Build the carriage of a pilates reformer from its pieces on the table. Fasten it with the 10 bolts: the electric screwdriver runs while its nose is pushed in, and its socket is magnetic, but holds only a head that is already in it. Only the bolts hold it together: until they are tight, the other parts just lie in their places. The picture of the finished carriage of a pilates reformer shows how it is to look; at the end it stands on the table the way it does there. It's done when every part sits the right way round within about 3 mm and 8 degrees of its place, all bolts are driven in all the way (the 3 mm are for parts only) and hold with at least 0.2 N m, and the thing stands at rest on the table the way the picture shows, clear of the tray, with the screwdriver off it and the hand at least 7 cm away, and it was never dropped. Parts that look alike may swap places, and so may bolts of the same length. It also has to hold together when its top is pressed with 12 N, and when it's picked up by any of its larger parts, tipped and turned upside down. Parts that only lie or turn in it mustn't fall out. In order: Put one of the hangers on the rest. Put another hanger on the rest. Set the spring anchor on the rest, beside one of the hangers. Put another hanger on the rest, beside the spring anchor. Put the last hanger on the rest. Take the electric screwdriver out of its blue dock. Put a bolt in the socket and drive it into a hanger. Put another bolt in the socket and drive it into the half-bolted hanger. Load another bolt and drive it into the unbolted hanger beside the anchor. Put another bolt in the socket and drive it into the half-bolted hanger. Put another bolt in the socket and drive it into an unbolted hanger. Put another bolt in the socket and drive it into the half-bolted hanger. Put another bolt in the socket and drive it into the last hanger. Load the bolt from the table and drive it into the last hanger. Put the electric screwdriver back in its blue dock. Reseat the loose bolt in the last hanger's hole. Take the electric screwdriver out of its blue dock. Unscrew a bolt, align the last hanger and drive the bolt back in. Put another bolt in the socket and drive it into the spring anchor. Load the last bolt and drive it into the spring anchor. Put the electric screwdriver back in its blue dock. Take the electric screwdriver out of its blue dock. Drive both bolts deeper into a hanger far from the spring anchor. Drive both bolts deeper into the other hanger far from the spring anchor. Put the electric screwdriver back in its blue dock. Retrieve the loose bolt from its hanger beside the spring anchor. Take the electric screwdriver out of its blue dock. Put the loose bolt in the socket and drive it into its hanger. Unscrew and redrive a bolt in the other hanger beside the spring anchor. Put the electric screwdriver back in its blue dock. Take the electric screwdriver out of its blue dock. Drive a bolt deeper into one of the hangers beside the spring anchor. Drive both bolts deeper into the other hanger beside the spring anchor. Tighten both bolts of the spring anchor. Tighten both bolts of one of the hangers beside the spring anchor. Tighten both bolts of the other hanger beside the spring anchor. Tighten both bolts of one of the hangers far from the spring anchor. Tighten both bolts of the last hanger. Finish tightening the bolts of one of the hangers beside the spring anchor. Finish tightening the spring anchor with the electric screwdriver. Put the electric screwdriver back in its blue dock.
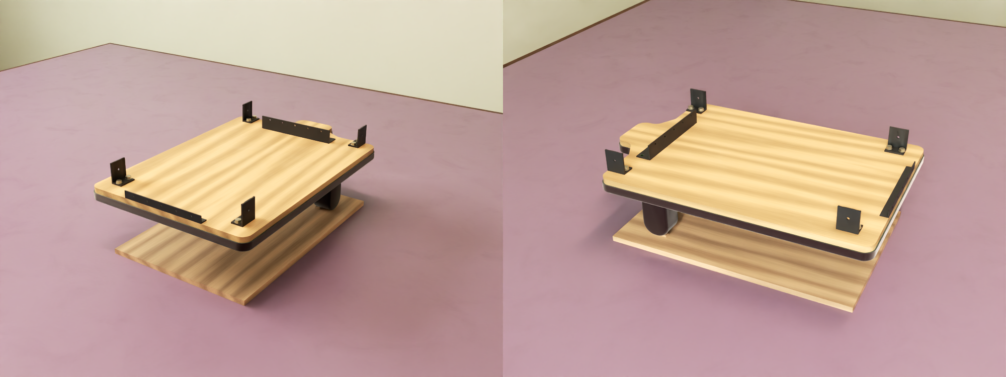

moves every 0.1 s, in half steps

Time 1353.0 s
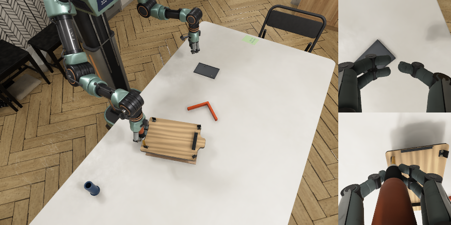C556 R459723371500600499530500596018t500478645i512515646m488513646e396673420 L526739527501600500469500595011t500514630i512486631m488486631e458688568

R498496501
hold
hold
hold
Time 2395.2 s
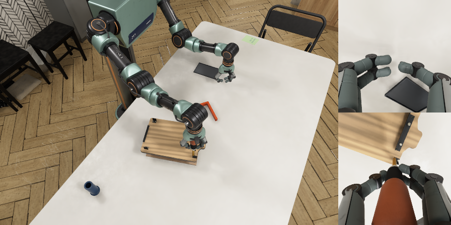C556 R517723356503600500598497522019t500480645i512515646m488516646e461683412 L572763481501600501402501482011t500515630i512487631m488487631e508717529

hold
hold
hold
hold
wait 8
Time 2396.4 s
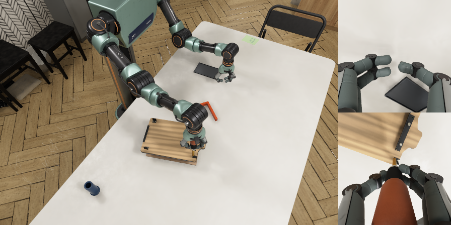C556 R517723356503600500598497522019t500480645i512515646m488516646e461683412 L572763481501600501402501482011t500515630i512487631m488487631e508717529

hold
hold
hold
hold
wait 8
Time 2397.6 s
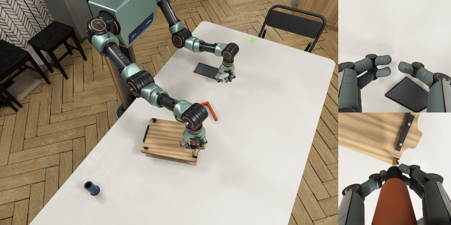C556 R517723356503600500598497522019t500480645i512515646m488516646e461683412 L572763481501600501402501482011t500515630i512487631m488487631e508717529

hold
hold
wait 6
R498502504
R498506504
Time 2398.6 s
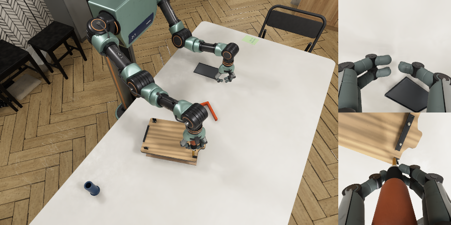C556 R517723356503600500598497522019t500480645i512515646m488516646e461683412 L572763481501600501402501482011t500515630i512487631m488487631e508717529

R498510504
R498512504
R498512504
hold
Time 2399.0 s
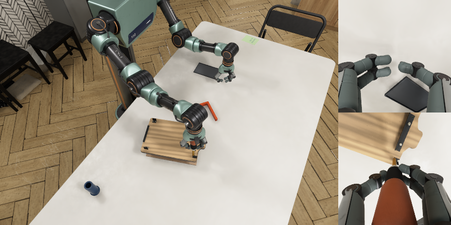C556 R517724356503600500598497522019t500480645i512515646m488516646e461683412 L571763481501600501402501482011t500515630i512487631m488487631e508716529

hold
hold
R498510504
hold
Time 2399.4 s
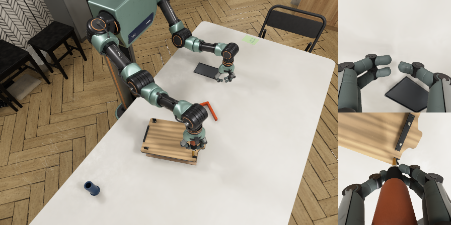C556 R517724356503600500598497522019t500480645i512515646m488516646e461683412 L572763481501600501402501482011t500515630i512487631m488487631e508716529

R498512504
R498510504
R498504504
R498496504
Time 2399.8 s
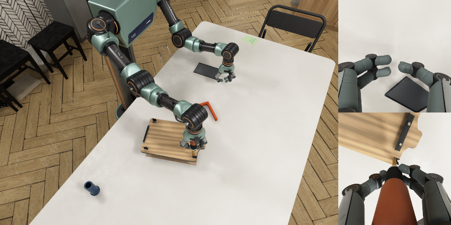C556 R517724357503600500598497522019t500480645i512515646m488516646e461683412 L572763481501600501402501482011t500515630i512487631m488487631e508716529

R497494502
R497492502
hold
hold
